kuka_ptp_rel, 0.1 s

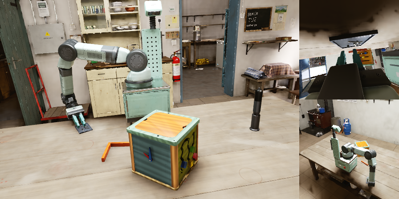R joints 98 72 -16 95 52 76 0, 2 -388 36, 74 37 -55, -45 89 -1, 24. Camera 1130 -139 536, -94 14 -33, 16 98 -6

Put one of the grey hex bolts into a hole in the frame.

PTP_REL {A1 0.09, A2 0.11, A3 0.04, A4 0.02, A5 0.18, A6 -0.12, A7 -0.01}
GRIP(11.1)
